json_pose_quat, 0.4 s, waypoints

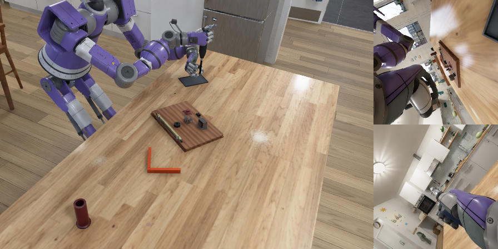R 580 263 1110, 35 93 8, 93 -35 6, 0, tips 65 95 80, 21 36 77, 5 34 74, -11 32 72. L 568 202 888, 90 -38 -20, 39 92 -2, 0, tips 17 -39 106, 20 -51 108, 6 -45 63, -11 -43 56. Base. Camera 1054 -1205 1717, -28 74 -62, 91 41 8
{"right": {"position": [0.580, 0.263, 1.110], "rotation": [0.400, -0.545, -0.404, -0.616], "gripper": 0.000, "thumb": [0.065, 0.095, 0.080], "index": [0.021, 0.036, 0.077], "middle": [0.005, 0.034, 0.074], "ring": [-0.011, 0.032, 0.072]}, "left": {"position": [0.568, 0.202, 0.888], "rotation": [0.619, 0.145, 0.760, -0.134], "gripper": 0.000, "thumb": [0.017, -0.039, 0.106], "index": [0.020, -0.051, 0.108], "middle": [0.006, -0.045, 0.063], "ring": [-0.011, -0.043, 0.056]}, "base": [0.000, 0.000, 0.000]}

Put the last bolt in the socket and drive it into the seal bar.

{"right": {"position": [0.581, 0.263, 1.110], "rotation": [0.399, -0.547, -0.405, -0.615], "thumb": [0.064, 0.095, 0.080], "index": [0.022, 0.039, 0.070], "middle": [0.005, 0.037, 0.068], "ring": [-0.011, 0.034, 0.067]}, "left": {"position": [0.568, 0.202, 0.886], "rotation": [0.623, 0.146, 0.757, -0.133], "thumb": [0.018, -0.045, 0.103], "index": [0.020, -0.046, 0.105], "middle": [0.006, -0.044, 0.063]}}
